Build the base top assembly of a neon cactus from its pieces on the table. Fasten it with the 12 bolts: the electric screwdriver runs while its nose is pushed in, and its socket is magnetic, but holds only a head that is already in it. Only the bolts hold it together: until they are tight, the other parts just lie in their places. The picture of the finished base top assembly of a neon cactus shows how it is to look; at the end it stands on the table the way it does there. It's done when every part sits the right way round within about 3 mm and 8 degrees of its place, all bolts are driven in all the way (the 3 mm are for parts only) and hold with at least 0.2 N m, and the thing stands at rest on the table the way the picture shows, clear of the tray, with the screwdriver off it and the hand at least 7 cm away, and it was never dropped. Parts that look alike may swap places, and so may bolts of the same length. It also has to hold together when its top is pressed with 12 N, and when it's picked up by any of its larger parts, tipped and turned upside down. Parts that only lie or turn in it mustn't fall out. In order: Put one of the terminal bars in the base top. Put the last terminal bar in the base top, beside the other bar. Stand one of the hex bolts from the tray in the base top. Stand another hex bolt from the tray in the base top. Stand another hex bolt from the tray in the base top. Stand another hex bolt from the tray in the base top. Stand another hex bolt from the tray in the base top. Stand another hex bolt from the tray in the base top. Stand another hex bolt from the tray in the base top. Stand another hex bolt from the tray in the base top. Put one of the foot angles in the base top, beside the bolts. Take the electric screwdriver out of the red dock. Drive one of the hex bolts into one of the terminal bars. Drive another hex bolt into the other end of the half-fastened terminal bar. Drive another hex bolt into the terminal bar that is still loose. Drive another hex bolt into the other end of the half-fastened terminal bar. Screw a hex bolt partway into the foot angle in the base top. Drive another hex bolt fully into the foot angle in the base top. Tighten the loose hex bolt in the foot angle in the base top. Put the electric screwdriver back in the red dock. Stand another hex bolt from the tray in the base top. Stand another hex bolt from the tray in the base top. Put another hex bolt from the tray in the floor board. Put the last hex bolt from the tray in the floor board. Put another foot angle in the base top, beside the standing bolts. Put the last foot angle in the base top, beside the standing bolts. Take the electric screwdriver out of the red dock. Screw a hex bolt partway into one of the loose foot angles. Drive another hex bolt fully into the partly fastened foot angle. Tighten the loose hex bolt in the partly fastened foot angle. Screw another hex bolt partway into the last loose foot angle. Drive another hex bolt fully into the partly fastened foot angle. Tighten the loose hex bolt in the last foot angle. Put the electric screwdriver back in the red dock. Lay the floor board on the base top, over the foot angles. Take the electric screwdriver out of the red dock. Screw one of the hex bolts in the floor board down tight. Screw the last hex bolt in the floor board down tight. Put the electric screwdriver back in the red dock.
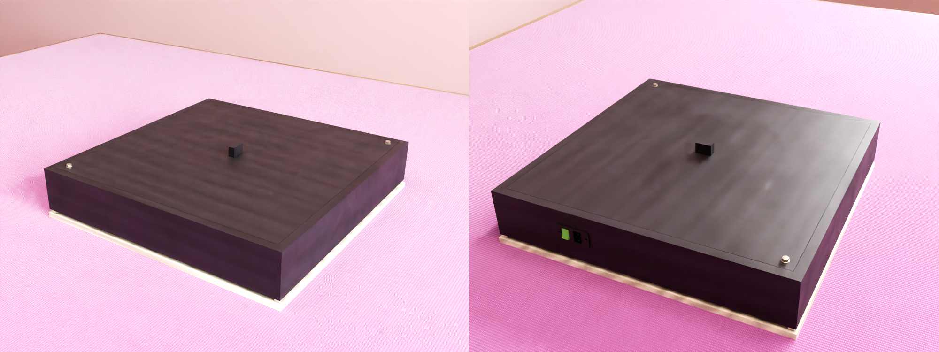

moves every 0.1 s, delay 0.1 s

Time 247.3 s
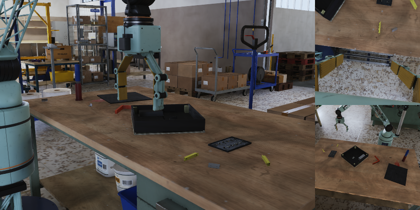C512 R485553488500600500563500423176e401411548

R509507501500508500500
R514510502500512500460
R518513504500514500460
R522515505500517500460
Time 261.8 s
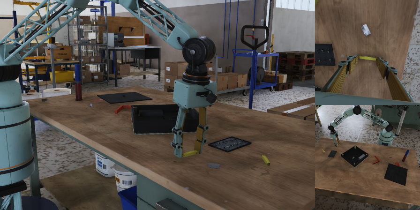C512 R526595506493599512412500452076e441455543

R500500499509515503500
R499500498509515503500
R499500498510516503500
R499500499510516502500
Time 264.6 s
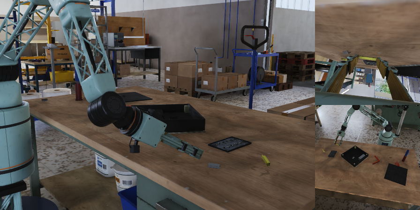C512 R525597502576551542451501587076e416454511

R500507501
hold
hold
hold
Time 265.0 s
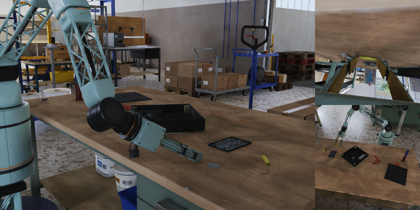C512 R525598503576550542451500587076e417456510

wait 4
R500501500
hold
R500502499
hold
hold
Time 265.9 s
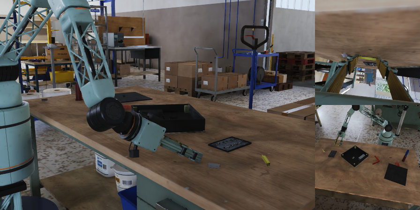C512 R525598503576550542451500587076e417456510

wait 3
R500502500500500500514
R500502500500500500510
hold
hold
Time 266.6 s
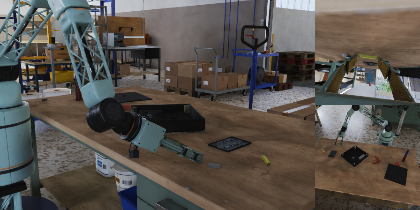C512 R525598503576550542451500587087e417456510

hold
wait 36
R500501500
R500497500
R501491499
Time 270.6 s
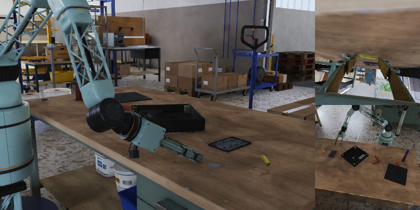C512 R525598503576550542451500587087e417456510

R501484499499500501500
R501481500499500501487
R501484501497500505500
R501492501494500511500
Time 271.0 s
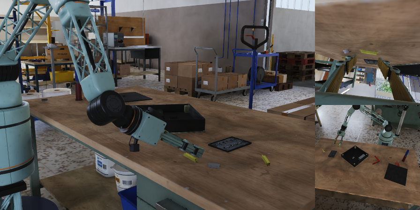C512 R525592502575551541452501588086e415449513

R502496502492500515500
R502500502491500517500
R503501502490500518500
R503501502489500518500
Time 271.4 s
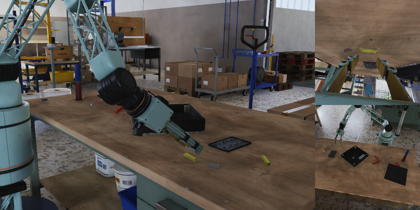C512 R526591503563570535451500587074e416441524

R503501501489500517500
R503502501490500517500
R503503501490501517500
R503503501489501517500
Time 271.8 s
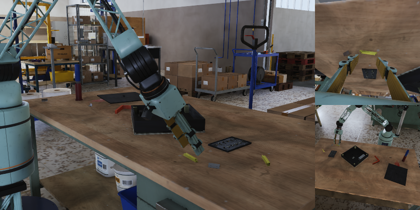C512 R527591503543586525451499587074e421438534

R503502501489500517500
R503502501489500518500
R503502501489500517500
R503503501490500516500
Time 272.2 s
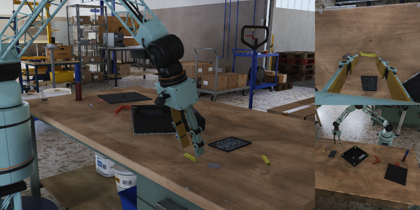C512 R528592504521597512451500587074e430441542

R502503501491500515500
R502502501492500512500
R501501501494500508500
R500501501496500505500
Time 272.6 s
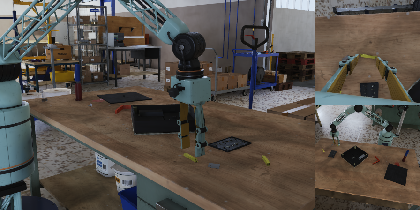C512 R529593504503600502451500587074e437446548

hold
hold
hold
hold
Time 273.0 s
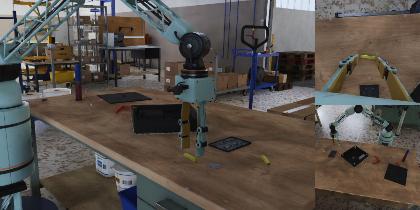C512 R529593504500600499451501587074e438447549

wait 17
R500504500
R500509501500499500500
R500512502
R499511501
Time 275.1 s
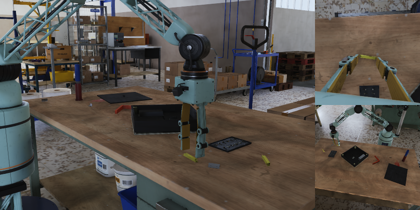C512 R529595504500600499450501587074e439448549

R499507500
hold
hold
hold
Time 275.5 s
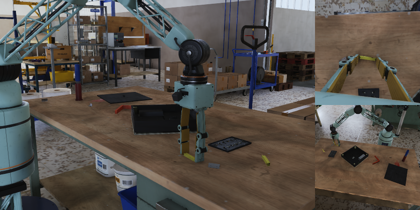C512 R529598505500600499450501587074e439449548

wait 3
R501500500500500500460
R501500500500500500460
R500500500500500500460
R499500500500500500460
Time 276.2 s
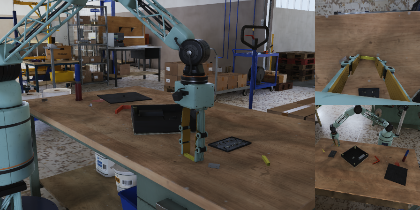C512 R529598505500600499450501587063e439449548

R500500500500500500490
R500500500500500500490
R500500500500500500490
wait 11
R500498500
R500493500
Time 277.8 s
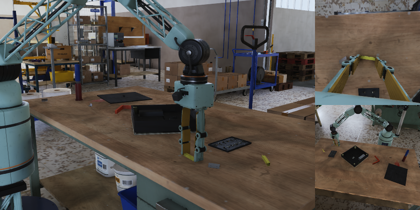C512 R529598505500600499450501587062e439449548

R499486502500499500500
R495481510500496501500
R491481520500492501500
R486484532500487501500
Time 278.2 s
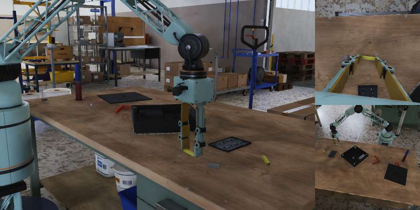C512 R527591507500600499446501584062e436443552

R482488540500483501500
R480491543500482501500
R479492543501482501500
R479492542502481502500
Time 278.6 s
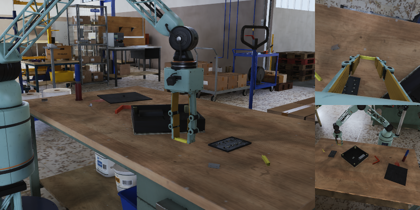C512 R520587524501600497427503568062e430430563

R480492543502481502500
R481493544502482502500
R482493544501482502500
R479492543501482502500
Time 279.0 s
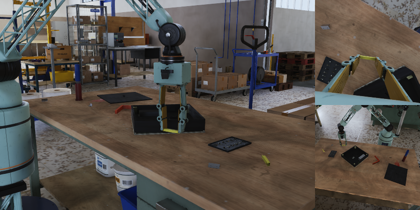C512 R511583543501600498411502545062e425421574

R477491542501482501500
R477492542502482501500
R478493542502482502500
R479494543501482502500
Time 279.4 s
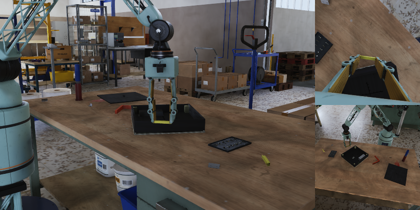C512 R502580561502600498402502519062e418412584

R480494542501482502500
R482497538501484502500
R485501532502486501500
R491507520502491501500
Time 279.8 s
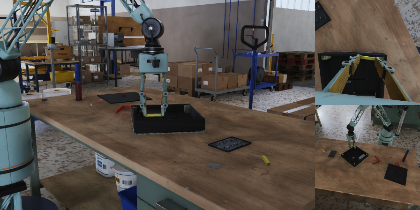C512 R493578579501600498400501494062e413407594

R496510510502496501500
R499509503
hold
R500500500500500500500
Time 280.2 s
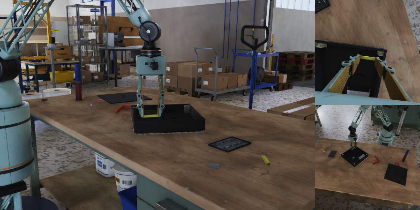C512 R491581583500600500401500488062e415408594

hold
hold
hold
hold
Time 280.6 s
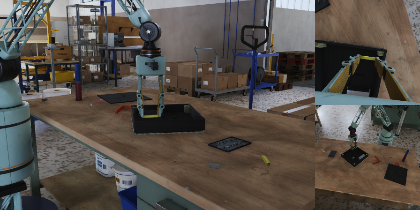C512 R491581583500600500401500488062e415408594

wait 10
R500504500
R498511500
R498517500
R499518499
R500516499
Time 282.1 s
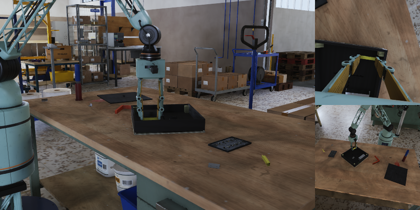C512 R491586583500600500401500488062e418411594

R500512499
R500506500
hold
hold
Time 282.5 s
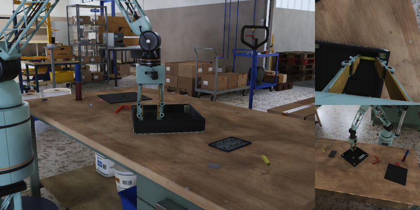C512 R491591583500600500401500488062e420412593

hold
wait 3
R500502500
R500505500
R500506500
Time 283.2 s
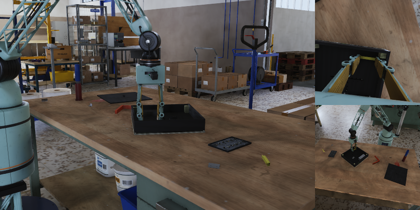C512 R491591583500600500401500488062e421413593

R500505500
R500503500
hold
hold
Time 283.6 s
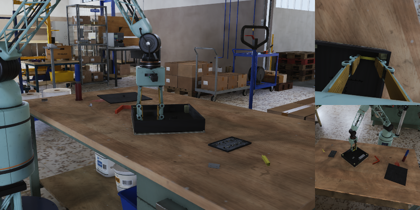C512 R491593583500600499401500487062e421413593

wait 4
R500501500500500499514
R500501500500500499505
hold
hold
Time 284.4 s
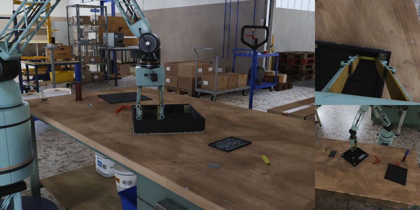C512 R491593583501600499401501487068e421413593

hold
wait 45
R500498500
R501492500
R500483500
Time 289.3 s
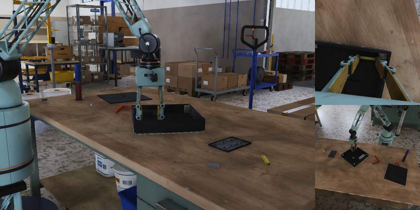C512 R491592583501600499401501487068e420413593

R500475500
R500471500
R500473500
R500478500
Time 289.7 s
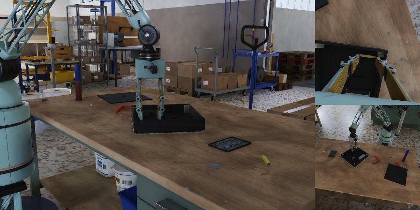C512 R491582583501600499401501487068e413407594

R500485500501500501500
R500491500
hold
R500499500
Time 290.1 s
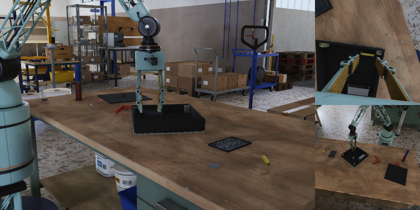C512 R491576583501600500401501487068e411405594

hold
hold
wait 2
B500499500
B500493500
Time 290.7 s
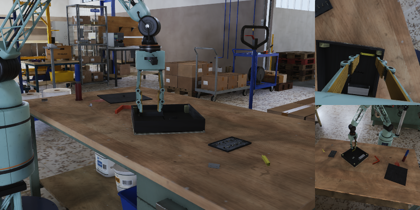C512 R491576583500600500401500487068e411405594

B500481500
B500468500
B501457500
B501449500
